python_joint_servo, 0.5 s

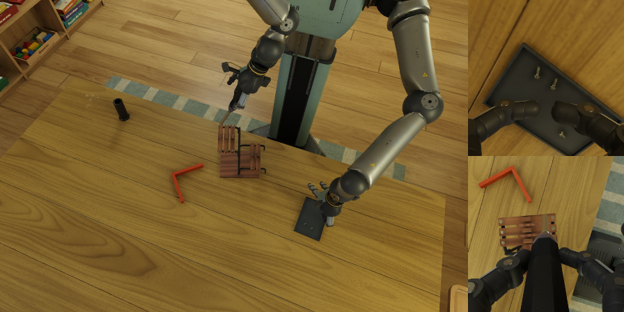R joints 129 7 -125 123 -70 18 -7, 432 -136 339, 13 -37 -92, -94 -35 1, 21, tips 0 -21 144, 23 77 145, 0 18 145, -23 78 145. L joints 65 31 -90 60 -72 -7 -32, 561 253 38, -10 -5 -99, 86 50 -11, 9, tips 0 14 129, 23 -103 129, 0 -12 131, -23 -103 129. Torso joints 835. Base. Camera 1106 123 1143, -50 -20 -85, -37 93 0
right.servo_j([2.259, 0.121, -2.180, 2.147, -1.217, 0.309, -0.121])
right.gripper.move(0.021)
right.move_thumb(0.000, -0.021, 0.144)
right.move_index(0.023, 0.077, 0.145)
right.move_middle(0.000, 0.018, 0.145)
right.move_ring(-0.023, 0.078, 0.145)
left.servo_j([1.134, 0.536, -1.566, 1.049, -1.248, -0.126, -0.566])
left.gripper.move(0.009)
left.move_thumb(0.000, 0.014, 0.129)
left.move_index(0.023, -0.103, 0.129)
left.move_middle(0.000, -0.012, 0.131)
left.move_ring(-0.023, -0.103, 0.129)
torso.move(0.835)
base.move(0.000, 0.000, 0.000)

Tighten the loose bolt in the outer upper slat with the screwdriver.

right.servo_j([2.205, 0.404, -2.223, 1.849, -1.118, 0.425, -0.593])
right.gripper.move(0.006)
right.move_thumb(0.000, -0.001, 0.135)
right.move_middle(0.000, -0.011, 0.132)
left.servo_j([1.132, 0.538, -1.566, 1.052, -1.245, -0.128, -0.566])
